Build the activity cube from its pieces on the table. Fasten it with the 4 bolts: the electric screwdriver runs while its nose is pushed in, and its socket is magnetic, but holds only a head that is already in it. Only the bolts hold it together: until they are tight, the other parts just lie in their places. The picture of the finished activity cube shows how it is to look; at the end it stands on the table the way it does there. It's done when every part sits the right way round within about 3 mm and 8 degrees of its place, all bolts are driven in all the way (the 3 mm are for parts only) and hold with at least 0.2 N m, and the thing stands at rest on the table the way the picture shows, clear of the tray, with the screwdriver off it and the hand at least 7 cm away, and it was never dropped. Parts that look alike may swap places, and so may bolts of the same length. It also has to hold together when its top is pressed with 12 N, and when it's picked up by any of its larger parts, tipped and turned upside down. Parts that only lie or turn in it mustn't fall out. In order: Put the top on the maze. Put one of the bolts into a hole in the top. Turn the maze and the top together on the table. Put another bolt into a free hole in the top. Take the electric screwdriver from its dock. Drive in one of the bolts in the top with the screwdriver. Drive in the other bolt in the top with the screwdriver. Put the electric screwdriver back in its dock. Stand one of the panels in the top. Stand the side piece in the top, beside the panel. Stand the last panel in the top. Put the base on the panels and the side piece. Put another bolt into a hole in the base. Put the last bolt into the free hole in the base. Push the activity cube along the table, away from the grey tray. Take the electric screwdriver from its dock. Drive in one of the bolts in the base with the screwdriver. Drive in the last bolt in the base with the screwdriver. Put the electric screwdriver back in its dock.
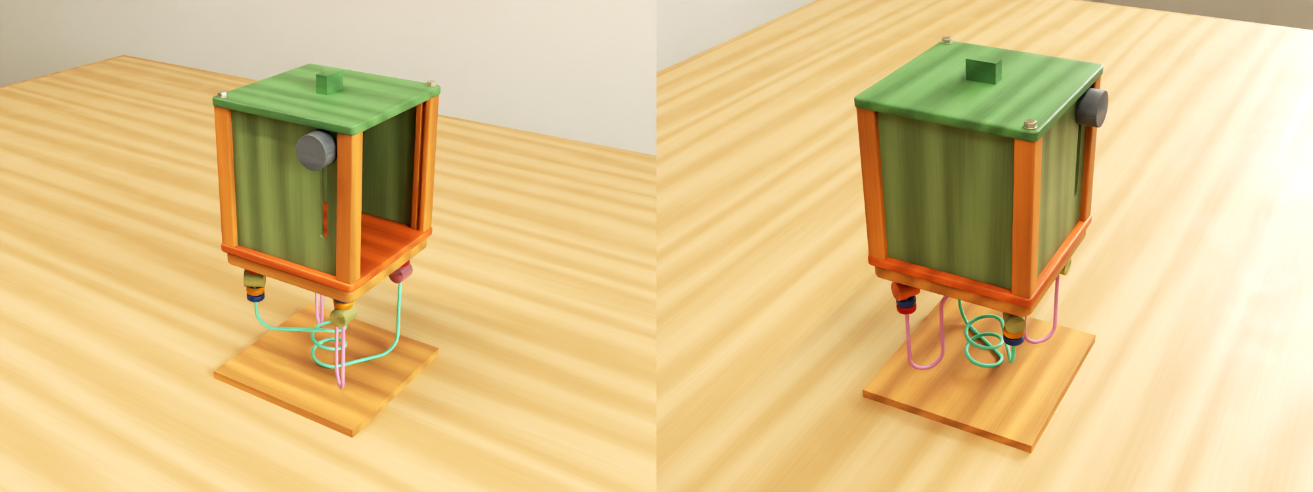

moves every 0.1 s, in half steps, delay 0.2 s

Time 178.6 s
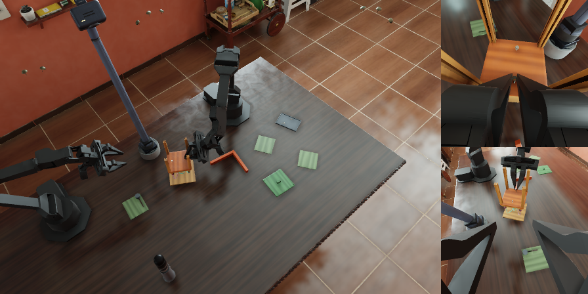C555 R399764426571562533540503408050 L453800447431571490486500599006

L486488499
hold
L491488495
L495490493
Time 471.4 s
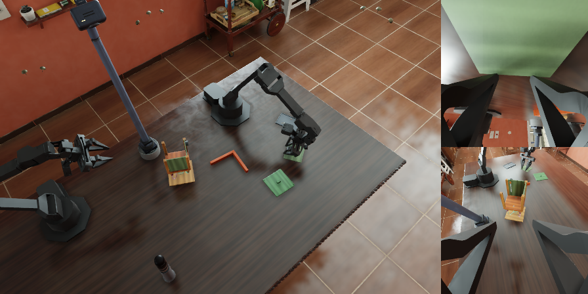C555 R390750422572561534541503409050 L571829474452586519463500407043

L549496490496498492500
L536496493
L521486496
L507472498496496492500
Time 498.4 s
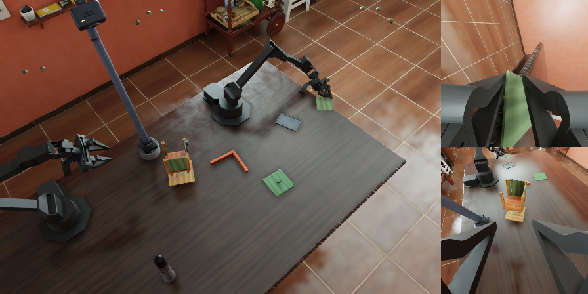C555 R390750422572561534541503409050 L641829555552542426493416447019

L506426487
L505428484
L507434485
L507440488
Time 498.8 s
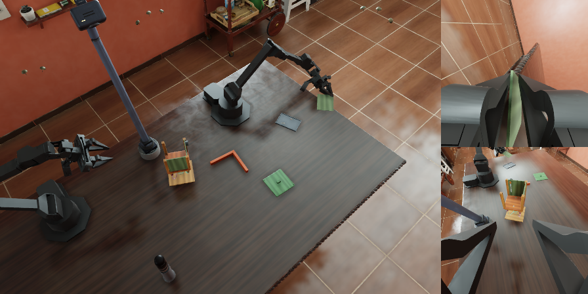C555 R390750422572561534541503409050 L641823554552542425492416447011

hold
L507454495502500494503
L507460498
L507460498503500493495
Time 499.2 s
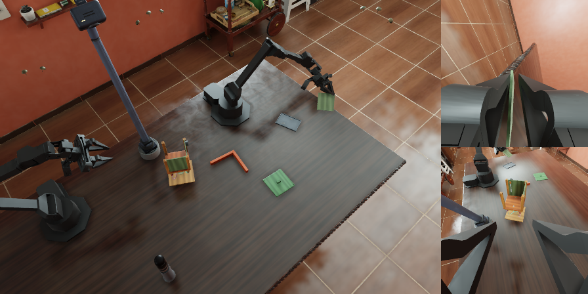C555 R390750422572561534541503409050 L641819552551542425492416447011

hold
hold
L507462498
hold
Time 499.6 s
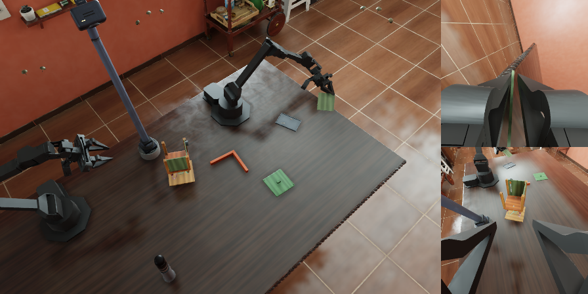C555 R390750422572561534541503409050 L641819552552543426492416447008

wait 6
L507462498502500491497
hold
hold
hold
hold
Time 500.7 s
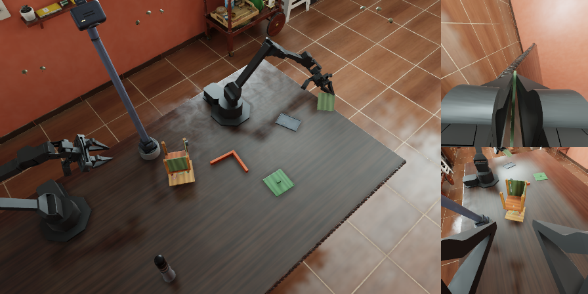C555 R390750422572561534541503409050 L641819552552543426493416447002

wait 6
L507460498503500493497
L506450502
L505436507
L505410509502500491505
L506390512503500490500
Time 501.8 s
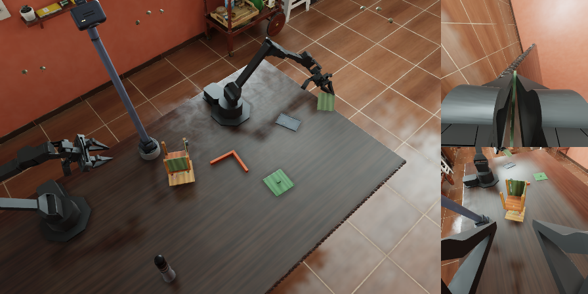C555 R390750422572561534541503409050 L641819552552543426493416446002

L507388513
L509398515
L507422511
hold
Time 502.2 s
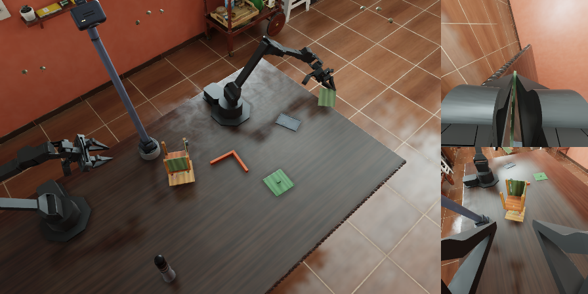C555 R390750422572561534541503409050 L641810553551543425493416447002

L508448506
hold
hold
L508452506
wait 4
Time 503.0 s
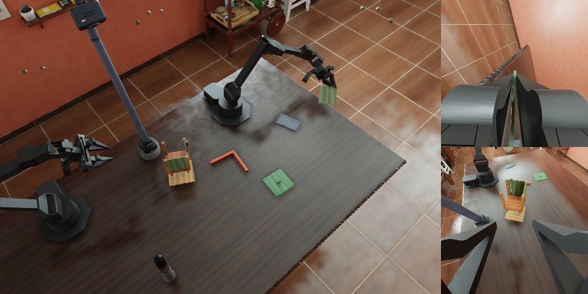C555 R390750422572561534541503409050 L641807553551543426493416447002

hold
hold
hold
hold
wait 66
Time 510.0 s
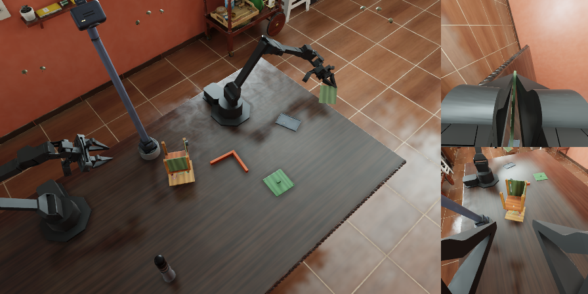C555 R390750422572561534541503409050 L641806553552543426492416446002

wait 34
L503458493503500493500
L498458470504504495500
L489452440504510498500
L480444407506518499500
L468436384507524501500
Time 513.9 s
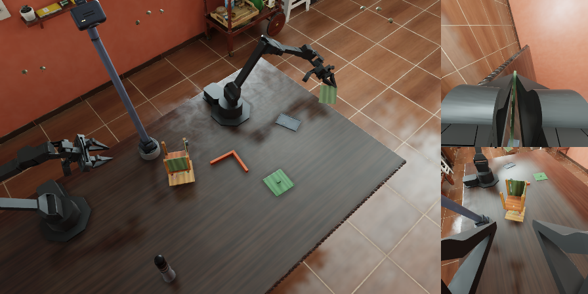C555 R390750422572561534541503409050 L641806552551543426493416446002

L455428371509526502500
L440424370510528503500
L431424372510528503500
L420428379512528504500
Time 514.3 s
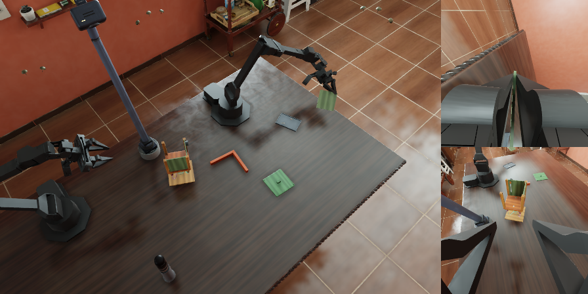C555 R390750422572561534541503409050 L634800533538548421490418444002

L412432386512526504500
L407436392512526504500
L404440397513526503500
L397444399513528503500
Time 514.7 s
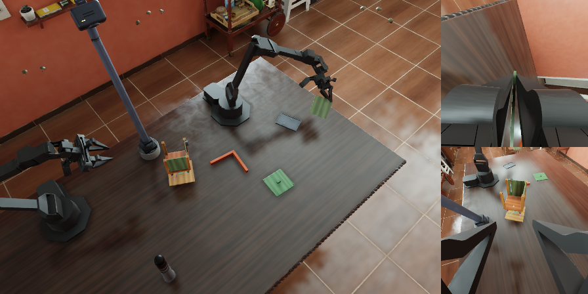C555 R390750422572561534541503409050 L621794514524555420486420441002

L388448403516528503500
L378454407516528503500
L371458414517528501500
L366464421517528501500
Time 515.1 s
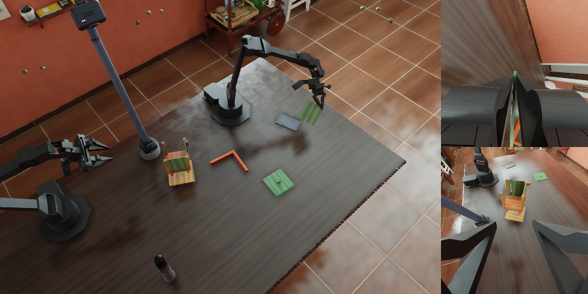C555 R390750422572561534541503409050 L607789501511561422482424438002

L365470425518530499500
L363476428521534499500
L359478433522536498500
L360480438524538496500
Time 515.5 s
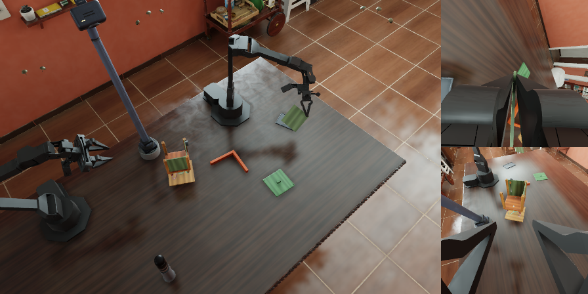C555 R390750422572561534541503409050 L584786487495570429473431433002

L362480445526540493500
L370480451528540491500
L375480458528538487500
L384476463527538483500
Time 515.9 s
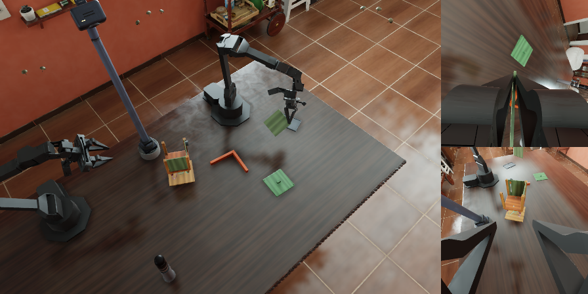C555 R390750422572561534541503409050 L563785478482580442458441431002

L390470465523538478500
L395466464521538474500
L398462467519538469500
L403456468515536466500
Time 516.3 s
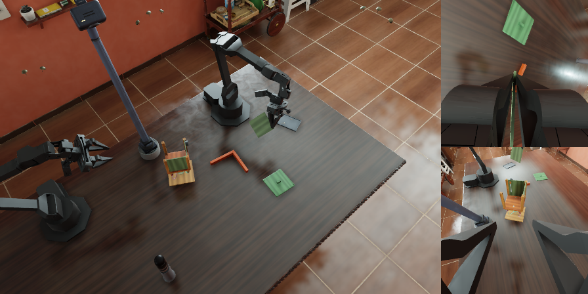C555 R390750422572561534541503409050 L545783472478589460440456433002

L404454469510536465500
L409448470507534462500
L409444470501534460500
L411440467497532459500
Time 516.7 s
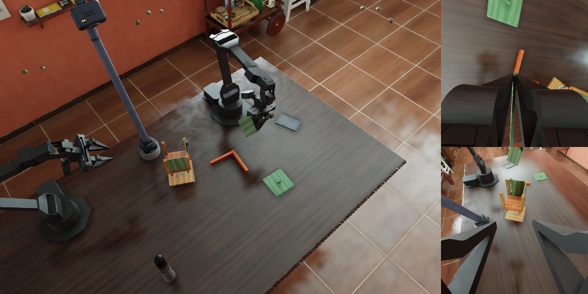C555 R390750422572561534541503409050 L529780467487596474422474443002

L410438461491532460500
L408432454487530462500
L402424449482528462500
L399420444475524464500
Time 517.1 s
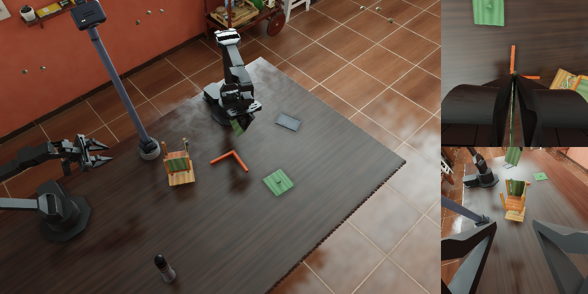C555 R390750422572561534541503409050 L514773462503597475410492458002

L397420437470522471500
L395422433466520475500
L393426429467518481500
L387432430466516485500
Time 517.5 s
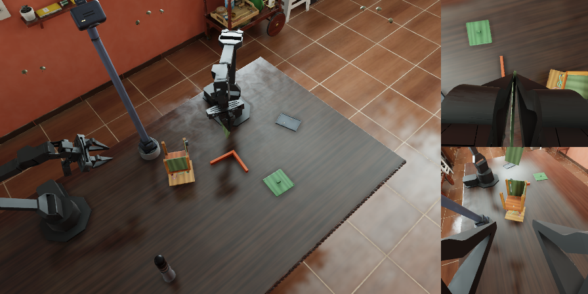C555 R390750422572561534541503409050 L500764455514593465405503468002

L384438430468516489500
L378444435468516492500
L373446441468516495500
L365450451468516498500
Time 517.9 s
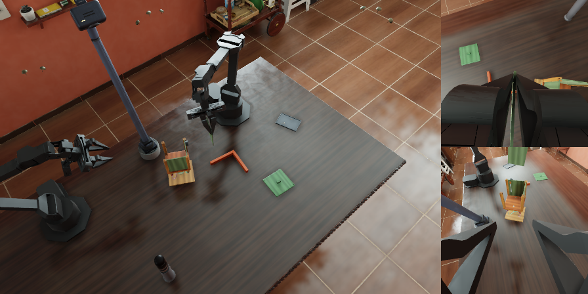C555 R390750422572561534541503409050 L483756445518585450403507476002

L359452458470516499500
L357454467470516502500
L358456475471516505500
L367458483472514506500
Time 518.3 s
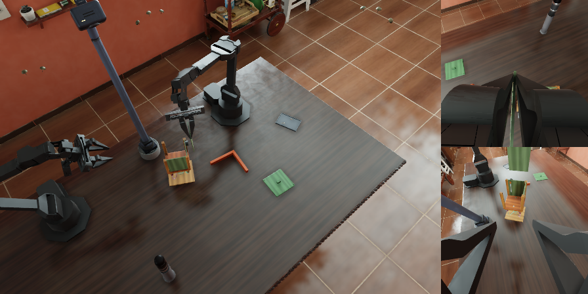C555 R390750422572561534541503409050 L462752437516577438402507483002

L383460486475512506500
L406474489478508505500
L437496493
L463506498
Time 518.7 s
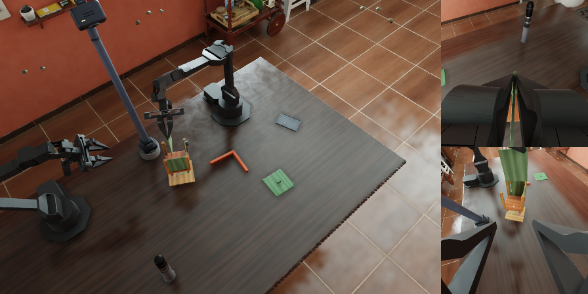C555 R390750422572561534541503409050 L440749434510568427401504490002

L485502506491500505500
L495500509492500504500
L497496510
L497488510
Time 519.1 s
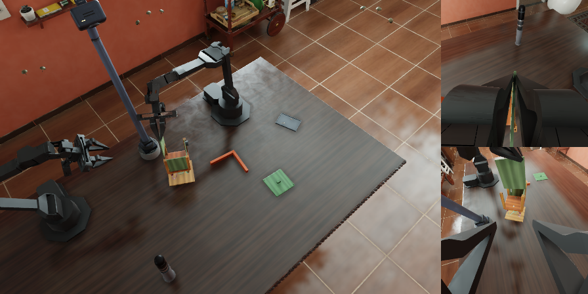C555 R390750422572561534541503409050 L436752434509566425401502490002

hold
L502474507
hold
hold
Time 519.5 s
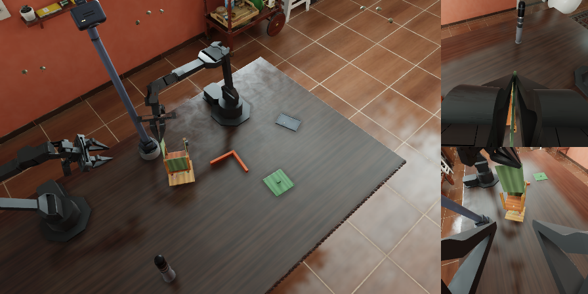C555 R390750422572561534541503409050 L435755435509565425400503491002

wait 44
L503470505
L501474508494500508500
L497478510
L497480513
L497480513
L498478512
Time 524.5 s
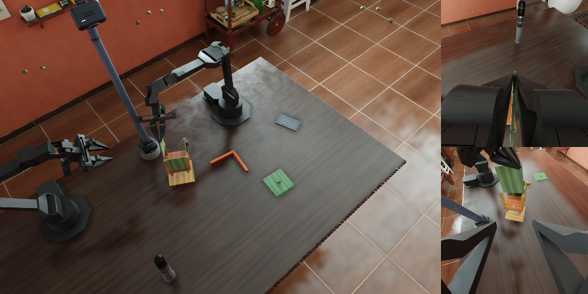C555 R390750422572561534541503409050 L435755435509566425401502490002

L498478509
L495486506496502502500
L492494504
L490496502497502500500
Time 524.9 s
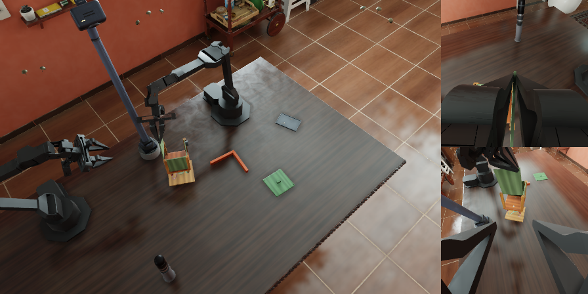C555 R390750422572561534541503409050 L434757436509566425401502490002

L489498504
L490498502
L493494502499500502500
L496488499500498503500
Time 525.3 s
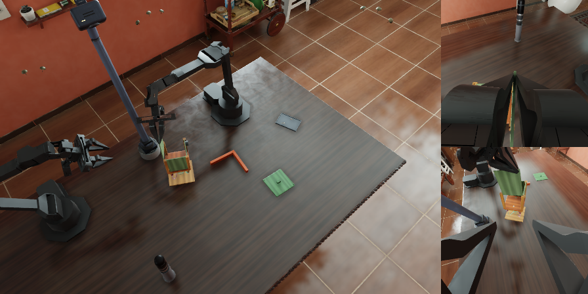C555 R390750422572561534541503409050 L433758436509565425401503490002

L500482497502496504500
L503478497503494505500
L505478497503494505500
L505478497501494506500
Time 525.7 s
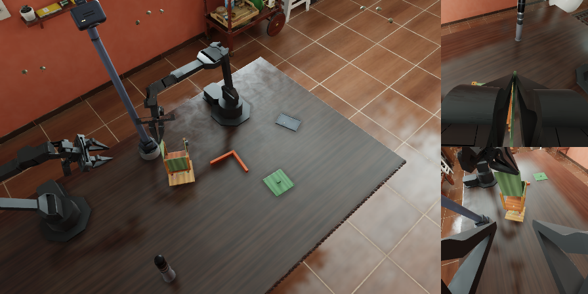C555 R390750422572561534541503409050 L433758436510567426401503489002

L505478497499496504500
hold
hold
hold
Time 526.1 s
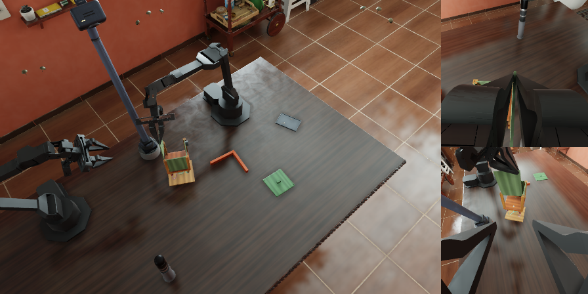C555 R390750422572561534541503409050 L434758436512569428401503487002

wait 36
L501478496499498504500
hold
L501480496502498504500
L501480496502500504500
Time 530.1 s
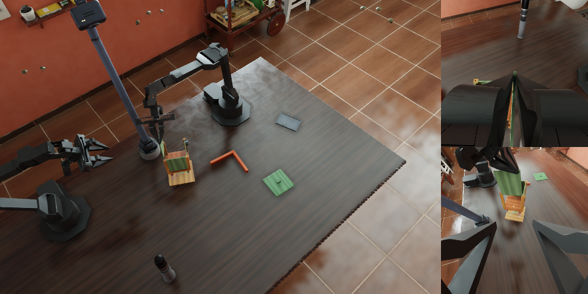C555 R390750422572561534541503409050 L434758436512569429401503486002

L501482496
L501482496501502506500
hold
L500482497501500506500
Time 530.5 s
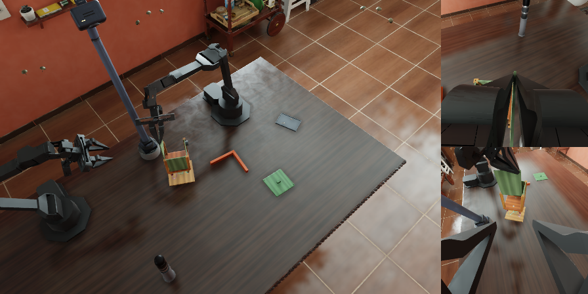C555 R390750422572561534541503409050 L434758435512571431401503485002

L498482499499498504500
hold
L499482502497496503500
L497482503
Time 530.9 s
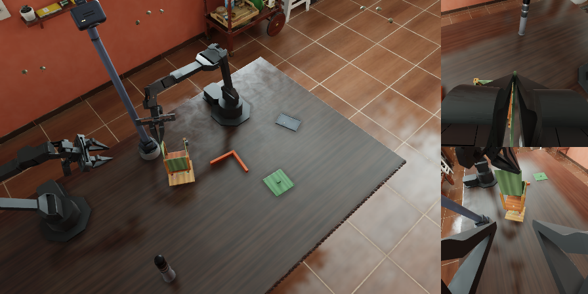C555 R390750422572561534541503409050 L434758435512572432401502485002

L497482503496494505500
L497482503496494505500
hold
L499480504497496503500
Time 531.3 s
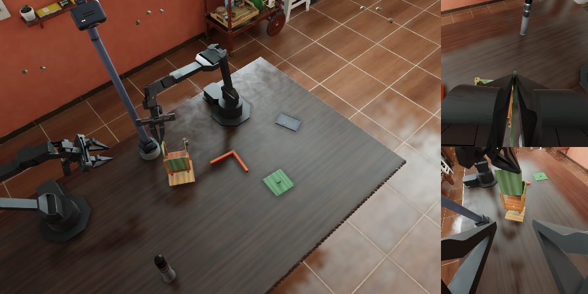C555 R390750422572561534541503409050 L435758435513572432401502483002

L503478505496498505500
L508474506496500505500
L506474505496504505500
hold
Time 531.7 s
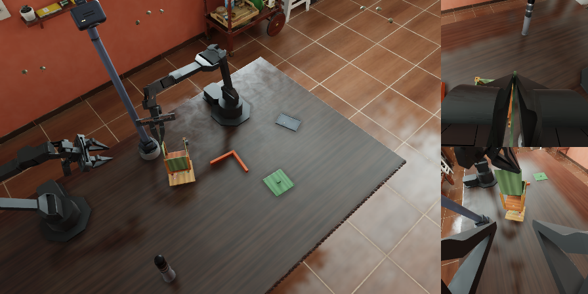C555 R390750422572561534541503409050 L435758435515573433402502481002

L505474504496506505500
L503474503496506505500
L503474503496506505500
L502474504496506505500
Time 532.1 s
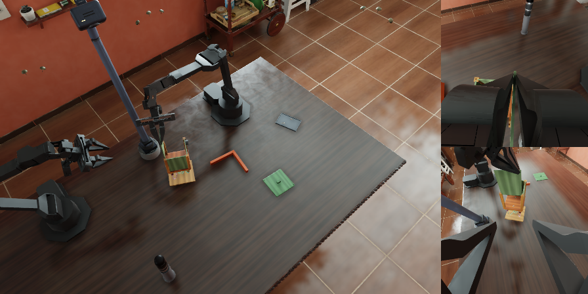C555 R390750422572561534541503409050 L435759436513573433401502483002

L503472503496506505500
L503474503
L501478498498502506500
L501482496498498506500
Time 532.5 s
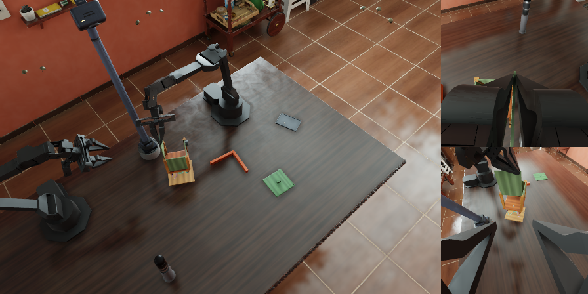C555 R390750422572561534541503409050 L434759435511573433401503486002

L501482496499496504500
L501482496499494504500
hold
L501482496499496504500
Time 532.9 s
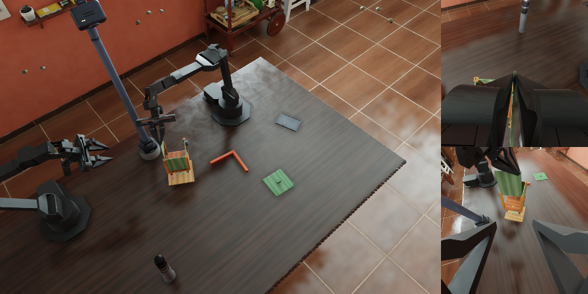C555 R390750422572561534541503409050 L434759435511574434401502485002

hold
L503482497
hold
hold
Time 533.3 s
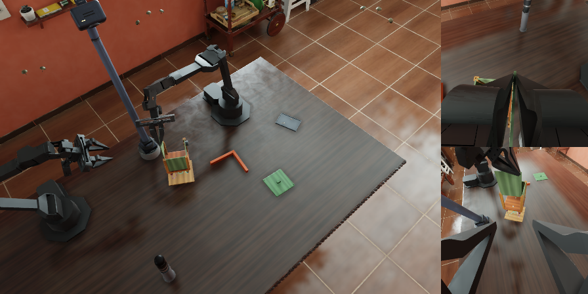C555 R390750422572561534541503409050 L434760435512575435401502484002

hold
L503482497496498505500
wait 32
L506478499
L510474500496500505500
L508478496
L503484493497500503500
L502488491499500504500
L502492491
L503498493500500503500
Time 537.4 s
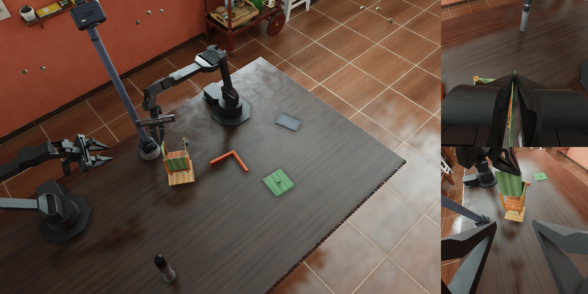C555 R390750422572561534541503409050 L434760435512575435401502484002

L505504494502500501500
L507510495502498501500
L507512495
L505514494
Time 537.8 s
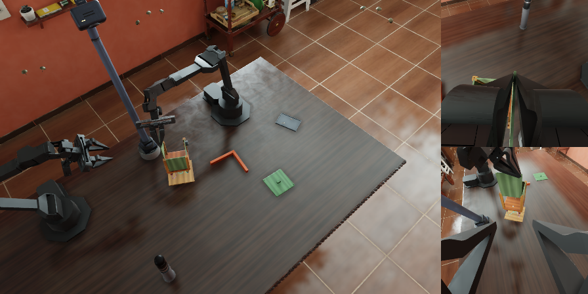C555 R390750422572561534541503409050 L434762434512576437401502484002

L505514494
L505518494
L505522497
L505526497
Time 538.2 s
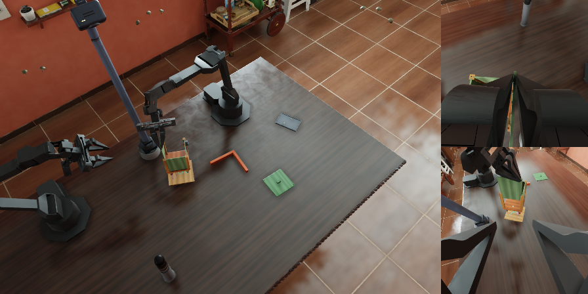C555 R390750422572561534541503409050 L434765434512577437401503484002

L505528497
L504526495
L504524495
L504524495
